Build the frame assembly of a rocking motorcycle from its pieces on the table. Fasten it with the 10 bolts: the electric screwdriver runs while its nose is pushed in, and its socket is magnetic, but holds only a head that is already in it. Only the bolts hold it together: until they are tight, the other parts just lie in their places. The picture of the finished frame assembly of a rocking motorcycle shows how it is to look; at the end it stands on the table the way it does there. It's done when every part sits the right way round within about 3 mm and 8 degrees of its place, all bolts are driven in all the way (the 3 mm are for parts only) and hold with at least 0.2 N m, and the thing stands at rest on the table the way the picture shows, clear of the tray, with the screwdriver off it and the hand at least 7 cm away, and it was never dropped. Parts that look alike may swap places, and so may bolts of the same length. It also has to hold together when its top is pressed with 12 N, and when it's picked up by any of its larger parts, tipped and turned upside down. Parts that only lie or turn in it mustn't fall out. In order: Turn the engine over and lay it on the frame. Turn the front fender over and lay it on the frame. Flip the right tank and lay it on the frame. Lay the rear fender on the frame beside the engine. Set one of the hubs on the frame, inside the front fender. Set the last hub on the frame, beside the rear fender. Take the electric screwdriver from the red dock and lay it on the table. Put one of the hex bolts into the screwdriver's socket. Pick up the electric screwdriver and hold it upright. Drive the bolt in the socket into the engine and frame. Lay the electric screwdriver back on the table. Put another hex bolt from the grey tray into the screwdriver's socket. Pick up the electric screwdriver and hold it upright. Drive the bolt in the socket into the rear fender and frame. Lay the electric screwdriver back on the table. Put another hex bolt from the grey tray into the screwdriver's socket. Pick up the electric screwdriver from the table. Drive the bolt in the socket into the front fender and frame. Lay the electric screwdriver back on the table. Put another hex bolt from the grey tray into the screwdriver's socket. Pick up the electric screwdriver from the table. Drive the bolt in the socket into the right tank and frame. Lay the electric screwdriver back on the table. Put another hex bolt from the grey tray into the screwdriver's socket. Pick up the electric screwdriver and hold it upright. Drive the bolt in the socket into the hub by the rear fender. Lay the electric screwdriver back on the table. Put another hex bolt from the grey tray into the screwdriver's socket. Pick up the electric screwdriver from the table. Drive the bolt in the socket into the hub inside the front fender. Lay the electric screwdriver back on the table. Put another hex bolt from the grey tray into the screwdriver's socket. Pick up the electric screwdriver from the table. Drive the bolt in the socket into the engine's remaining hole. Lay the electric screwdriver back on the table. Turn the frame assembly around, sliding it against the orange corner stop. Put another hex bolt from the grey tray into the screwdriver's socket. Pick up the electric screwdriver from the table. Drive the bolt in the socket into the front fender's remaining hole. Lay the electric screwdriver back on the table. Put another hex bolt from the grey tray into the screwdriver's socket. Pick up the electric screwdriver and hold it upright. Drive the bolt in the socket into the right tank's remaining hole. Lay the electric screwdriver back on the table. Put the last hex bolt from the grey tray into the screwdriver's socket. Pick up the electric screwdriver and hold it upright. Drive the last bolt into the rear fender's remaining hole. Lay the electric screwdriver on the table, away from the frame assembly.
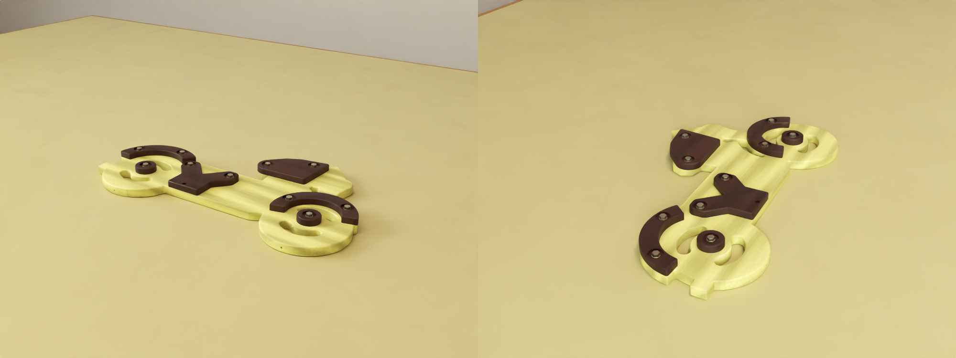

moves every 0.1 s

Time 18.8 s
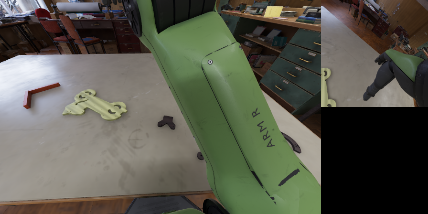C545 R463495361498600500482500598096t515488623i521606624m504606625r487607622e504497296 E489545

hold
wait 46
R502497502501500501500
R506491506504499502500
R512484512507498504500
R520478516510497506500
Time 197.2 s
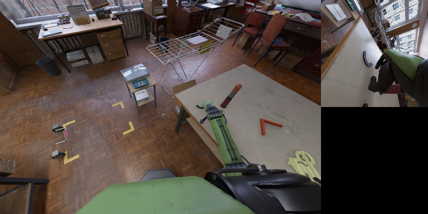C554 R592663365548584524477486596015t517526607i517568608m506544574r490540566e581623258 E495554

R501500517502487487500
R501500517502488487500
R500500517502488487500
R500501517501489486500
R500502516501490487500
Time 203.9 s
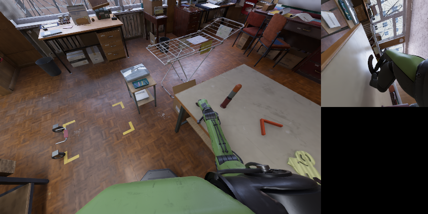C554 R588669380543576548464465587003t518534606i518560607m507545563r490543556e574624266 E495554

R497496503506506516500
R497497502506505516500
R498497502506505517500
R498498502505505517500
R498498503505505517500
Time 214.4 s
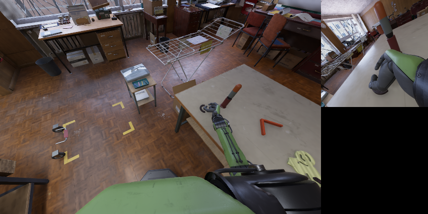C554 R591660374451543576584497555010t517529606i518564607m507543573r490540565e585622256 E495554

R500488500506496498500
R500493500504497499500
hold
hold
R500500500500500500500
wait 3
R498500501 B500500505
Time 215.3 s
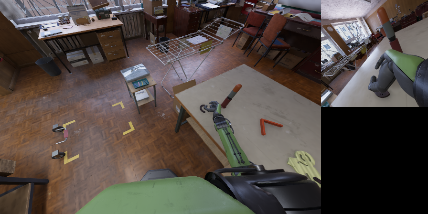C554 R591658374450540577582493557014t517526606i517567608m507543574r490540566e586621255 E495554

R492500503 B500500516
R479500509501499499500 B500500533
R467500515502498499500 B500500549
R459500518502497499500 B500500562
R462500516501497498500 B500500569
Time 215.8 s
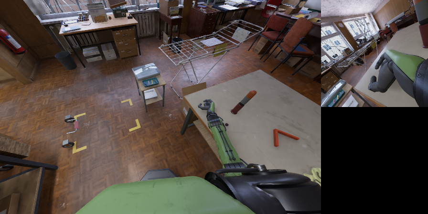C554 R579658379448538576580491559014t517526606i517567608m507543574r490540566e578624259 E495554

R471500511 B500500572
R482500506 B500500572
B500500567
R504500497 B500500557
R516499493500501500500 B500500544
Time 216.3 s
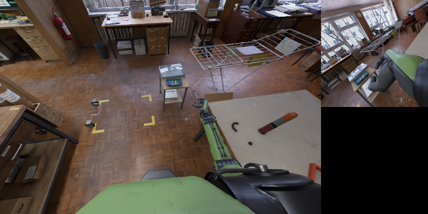C554 R571658383447539575579490561014t517526606i517567608m507543574r490540566e572626263 E495554

R528499488500502501500 B500500529
R536499484499502501500
R539500483499503501500
R533500485499502501500
R521500491499502501500
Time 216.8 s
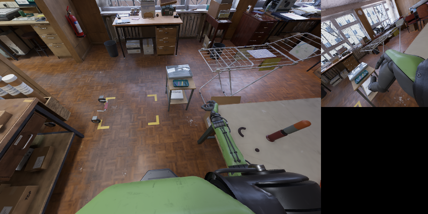C554 R588658375449540576581492558014t517526606i517567608m507543574r490540566e584622256 E495554

R510499496
R504500499
hold
R499500501
hold
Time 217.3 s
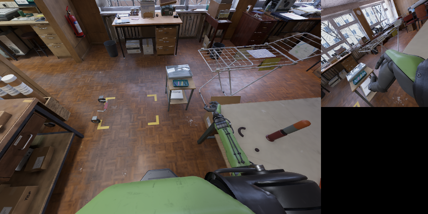C554 R591658374450540577582493557014t517526606i517567608m507543574r490540566e586621255 E495554

hold
hold
hold
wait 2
R502500500499501500500
R509502501496503499500
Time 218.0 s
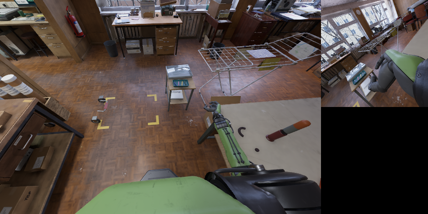C554 R591658375450541577582494557014t517526606i517567608m507543574r490540566e586621255 E495554

R518503501493506498500
R525504499489508497500
R529503497487510497500
R532503495486511497500
R532503492486512497500
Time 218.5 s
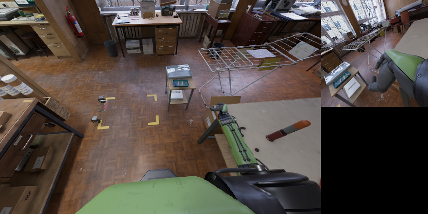C554 R606661373466559573590499543014t517526606i517567608m507543574r490540566e591618257 E495554

R530502490486512497500
R527503489486512497500
R525503487486512497500
R523503486487513498500
R522502485487513499500
